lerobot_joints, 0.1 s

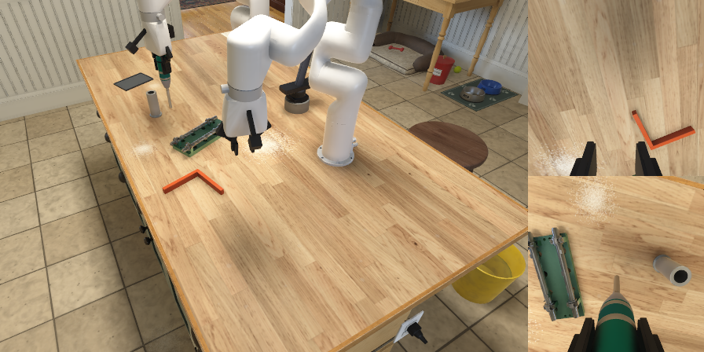R joints 12 0 15 115 1 66 12, 480 -119 244, -1 0 -100, 24 -97 -1, 37. L joints -25 -14 10 129 9 67 57, 445 408 237, 0 -12 -99, 98 -22 2, 34. Camera 769 1074 771, -38 -65 -66, -87 50 0
{"right_j1.pos": 11.6, "right_j2.pos": -0.5, "right_j3.pos": 14.8, "right_j4.pos": 114.7, "right_j5.pos": 0.6, "right_j6.pos": 65.7, "right_j7.pos": 12.3, "right_grip.pos": 41, "left_j1.pos": -25.2, "left_j2.pos": -13.8, "left_j3.pos": 9.6, "left_j4.pos": 129.4, "left_j5.pos": 9.2, "left_j6.pos": 66.5, "left_j7.pos": 57.4, "left_grip.pos": 39}

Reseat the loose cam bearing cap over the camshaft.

{"right_j1.pos": 9.1, "right_j2.pos": -6.0, "right_j3.pos": 12.1, "right_j4.pos": 120.2, "right_j5.pos": 1.5, "right_j6.pos": 66.0, "right_j7.pos": 9.1, "right_grip.pos": 0, "left_j1.pos": -21.7, "left_j2.pos": -11.4, "left_j3.pos": 11.2, "left_j4.pos": 129.8, "left_j5.pos": 13.0, "left_j6.pos": 65.0, "left_j7.pos": 52.4, "left_grip.pos": 39}
